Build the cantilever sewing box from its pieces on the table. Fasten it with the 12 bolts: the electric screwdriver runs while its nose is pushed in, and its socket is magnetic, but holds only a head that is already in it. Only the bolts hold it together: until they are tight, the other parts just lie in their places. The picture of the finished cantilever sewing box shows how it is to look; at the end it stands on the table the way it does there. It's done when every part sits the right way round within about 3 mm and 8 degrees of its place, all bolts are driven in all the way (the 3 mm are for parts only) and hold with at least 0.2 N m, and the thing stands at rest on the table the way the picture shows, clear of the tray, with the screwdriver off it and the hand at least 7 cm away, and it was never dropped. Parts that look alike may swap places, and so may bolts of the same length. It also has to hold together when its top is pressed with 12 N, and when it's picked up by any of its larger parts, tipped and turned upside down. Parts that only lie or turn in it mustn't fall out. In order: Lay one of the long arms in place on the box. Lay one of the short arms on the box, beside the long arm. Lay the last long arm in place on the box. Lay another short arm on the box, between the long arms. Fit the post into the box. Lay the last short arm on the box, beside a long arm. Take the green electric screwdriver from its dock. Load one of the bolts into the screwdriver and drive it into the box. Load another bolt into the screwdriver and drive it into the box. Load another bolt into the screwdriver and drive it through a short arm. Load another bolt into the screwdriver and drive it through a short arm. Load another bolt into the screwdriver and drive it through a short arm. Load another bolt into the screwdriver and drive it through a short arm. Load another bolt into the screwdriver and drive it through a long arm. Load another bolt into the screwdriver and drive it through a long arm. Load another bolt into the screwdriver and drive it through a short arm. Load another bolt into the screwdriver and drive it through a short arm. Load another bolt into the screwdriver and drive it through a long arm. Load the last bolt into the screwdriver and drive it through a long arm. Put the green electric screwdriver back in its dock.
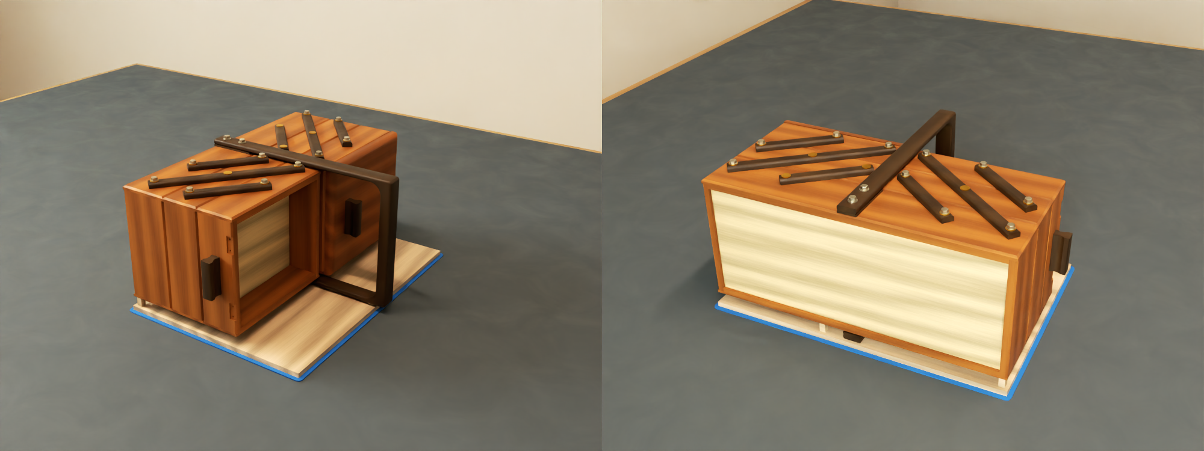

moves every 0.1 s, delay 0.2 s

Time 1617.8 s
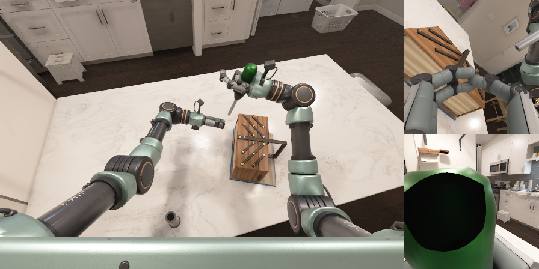C557 R511586362405485528528497596000t500507635i512469559m488469561e567625271 L521644360598517487504427432000t500505628i512496630m488496630e451610291 E500556

R502509504500515502500i497542462m503542460 L499497497
R503508503500515502500i497542462m503542460 L499496497
R503508503499515501500t500507497i497542462m503542460 L500496498
R503506502499513501500i497542462m503542460 L500497498
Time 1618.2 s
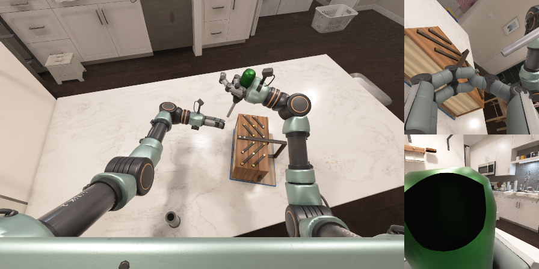C557 R512591364411483542543498590000t500507636i512469559m488469561e565628264 L521644359598517487504427432000t500505628i512496630m488496630e451610291 E500556

R502504502500510501500i497542462m503542460 L500497499
R501503501500506500500i497542462m503542460 L499497499
R500501499500503500500i497542462m503542460
Ri497542462m503542460
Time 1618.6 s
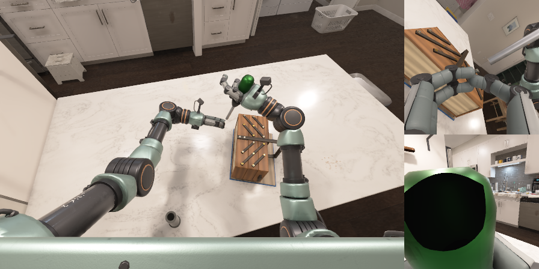C557 R514594366421481558560500580000t500507636i512469559m488469561e560630256 L521643359598517487504427432000t500505628i512496630m488496630e452611290 E500556

Ri497542462m503542460
R500498499499500499500i497542462m503542460
Ri497542462m503542460
Ri497542462m503542460
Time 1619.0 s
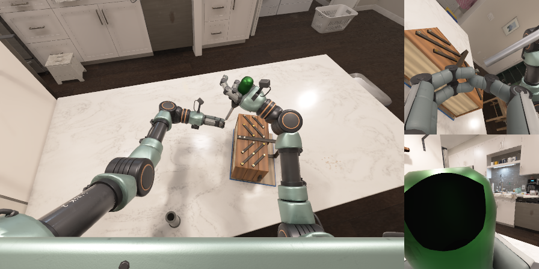C557 R514595366423480561562500579000t500507636i512469559m488469561e560631254 L521643359598517487504427432000t500505628i512496630m488496630e452611290 E500556

Rt500507497i497542462m503542460
Ri497542462m503542460
Ri497542462m503542460
Ri497542462m503542460
Ri497542462m503542460
Ri497542462m503542460
Ri497542462m503542460
Ri497542462m503542460
Ri497542462m503542460
Ri497542462m503542460
Ri497542462m503542460
Ri497542462m503542460
Ri497542462m503542460
Ri497542462m503542460
Rt500508496i497542462m503542460
Ri497542462m503542460
Ri497542462m503542460
Ri497542462m503542460
Ri497542462m503542460
Ri497542462m503542460
Ri497542462m503542460
Ri497542462m503542460
Ri497542462m503542460
Ri497542462m503542460
Ri497542462m503542460
Ri497542462m503542460
Ri497542462m503542460
Ri497542462m503542460
Ri497542462m503542460
Ri497542462m503542460
Ri497542462m503542460 L500498498
Ri497542462m503542460 L500495499t500497499i500502499m500502499
Ri497542462m503542460 L500493500t500498499
Ri497542462m503542460 L500494499
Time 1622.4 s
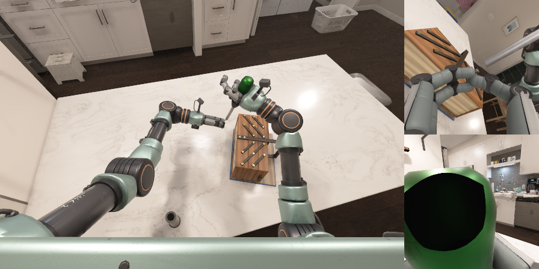C557 R514595367423481561562500579000t500506636i512469559m488469561e560631255 L521642359598517487504427432000t500505628i512496630m488496630e452611290 E500556

Ri497542462m503542460 L500494498
Ri497542462m503542460 L500495497
Ri497542462m503542460 L500496497
Ri497542462m503542460 L501497498m500501499
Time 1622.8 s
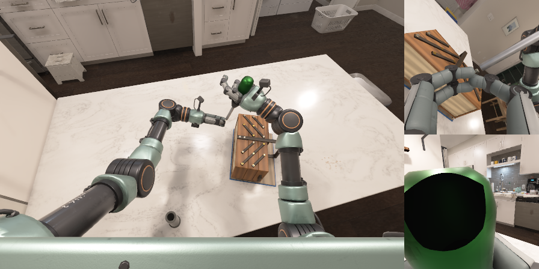C557 R514595367423481561562500579000t500506636i512469559m488469561e560631255 L521641360598517487504427432000t500504628i512496630m488496630e452611290 E500556

Ri497542462m503542460
Ri497542462m503542460
Ri497542462m503542460 Lm500502499
Ri497542462m503542460 L499498499
Ri497542462m503542460
Ri497542462m503542460 L499499498
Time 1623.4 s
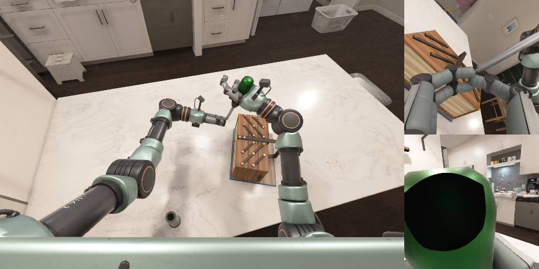C557 R514595367423481561562500579000t500506636i512469559m488469561e560631255 L521640360598517487504427432000t500504628i512496630m488496630e452611289 E500556

Rt500508495i497542462m503542460
Ri497542462m503542460 L500499499
Ri497542462m503542460 L500498500
Ri497542462m503542460 L499498499
Rt500507497i497542462m503542460 L498498498
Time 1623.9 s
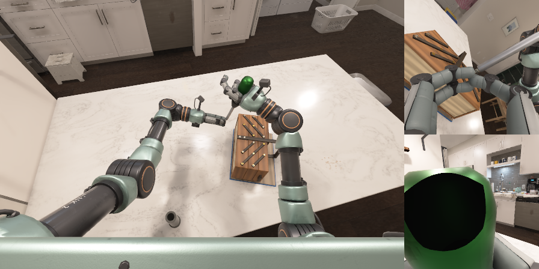C557 R514595367423481561562500579000t500507635i512469559m488469561e560631255 L521640360598517487504427432000t500504628i512496630m488496630e452611290 E500556

Ri497542462m503542460 L499499498
Ri497542462m503542460 L501499498
Ri497542462m503542460 L501498498
Ri497542462m503542460 L500497498
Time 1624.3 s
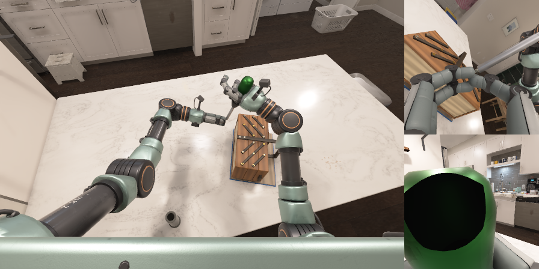C557 R514595367423481561562500579000t500507636i512469559m488469561e560631255 L521640360598517487504427432000t500504628i512496630m488496630e452611290 E500556

Rt500507497i497542462m503542460
Ri497542462m503542460 L500497498
Ri497542462m503542460
Ri497542462m503542460
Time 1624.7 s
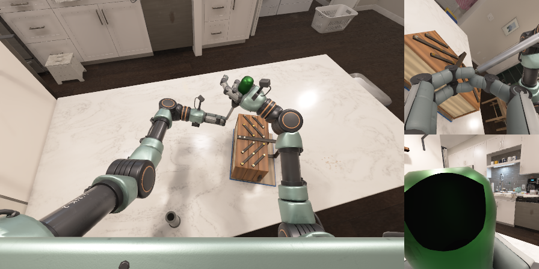C557 R514595367423481561562500579000t500507636i512469559m488469561e560631255 L521639360598517487504427432000t500504628i512496630m488496630e452611290 E500556

Ri497542462m503542460
Ri497542462m503542460 L499499498
Ri497542462m503542460 L499500499
Ri497542462m503542460 L499502499
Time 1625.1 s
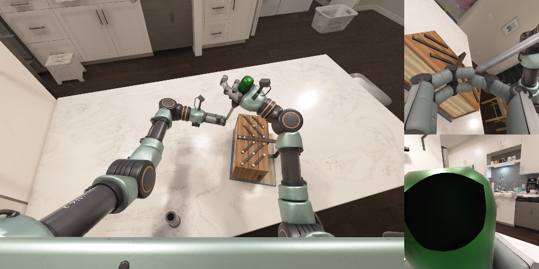C557 R514595367423481561562500579000t500506636i512469559m488469561e560631255 L521639360598517487504427432000t500504628i512496630m488496630e452611289 E500556

Ri497542462m503542460 L499502499
Ri497542462m503542460 L499502498
Ri497542462m503542460
Ri497542462m503542460
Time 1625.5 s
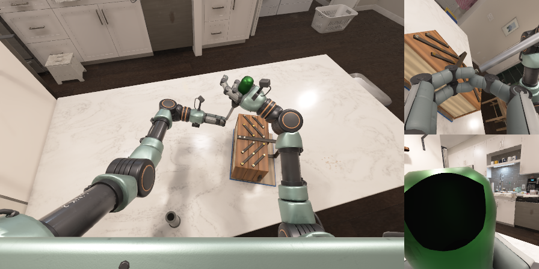C557 R514595367423481561562500579000t500506636i512469559m488469561e560631255 L521640360598517487503427432000t500504628i512496630m488496630e452611290 E500556

Ri497542462m503542460
Ri497542462m503542460
Ri497542462m503542460
Ri497542462m503542460
Ri497542462m503542460
Ri497542462m503542460
Ri497542462m503542460
Ri497542462m503542460
Ri497542462m503542460
Ri497542462m503542460
Ri497542462m503542460
Ri497542462m503542460
Ri497542462m503542460
Ri497542462m503542460 L499499499
Ri497542462m503542460
Ri497542462m503542460 L499500499
Ri497542462m503542460 L499501499
Ri497542462m503542460 L499501499
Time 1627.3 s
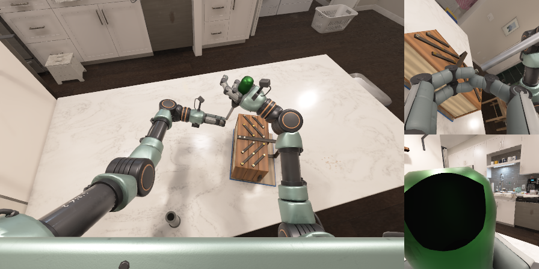C557 R514595367423481561562500579000t500506636i512469559m488469561e560631255 L521641360598517487504427432000t500504628i512496630m488496630e452611290 E500556

Ri497542462m503542460
Ri497542462m503542460
Ri497542462m503542460 L499499498
Ri497542462m503542460
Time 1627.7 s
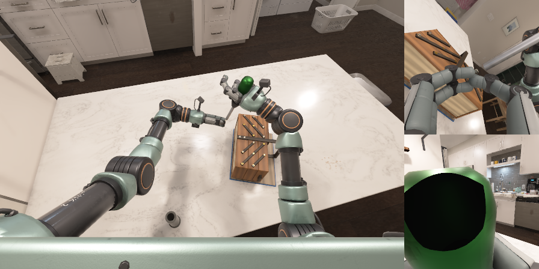C557 R514595367423481561562500579000t500506636i512469559m488469561e560631255 L521642360598517487504427432000t500504628i512496630m488496630e452610291 E500556

Ri497542462m503542460
Ri497542462m503542460
Ri497542462m503542460
Ri497542462m503542460
Ri497542462m503542460
Ri497542462m503542460
Ri497542462m503542460
Ri497542462m503542460
Ri497542462m503542460
Ri497542462m503542460
Ri497542462m503542460
Ri497542462m503542460
Ri497542462m503542460
Ri497542462m503542460
Ri497542462m503542460
Rt500507497i497542462m503542460
Ri497542462m503542460
Ri497542462m503542460
Ri497542462m503542460
Ri497542462m503542460
Ri497542462m503542460
Ri497542462m503542460
Ri497542462m503542460
Ri497542462m503542460
Ri497542462m503542460
Ri497542462m503542460
Ri497542462m503542460
Rt500508496i497542462m503542460
Ri497542462m503542460
Ri497542462m503542460
Ri497542462m503542460
Ri497542462m503542460
Ri497542462m503542460
Ri497542462m503542460
Ri497542462m503542460
Ri497542462m503542460
Ri497542462m503542460
Ri497542462m503542460
Ri497542462m503542460
Ri497542462m503542460
Ri497542462m503542460
Ri497542462m503542460
Ri497542462m503542460 L500497498
Ri497542462m503542460 L500495498
Rt500508495i497542462m503542460 L500495497
Ri497542462m503542460 L500495497
Ri497542462m503542460 L500495498
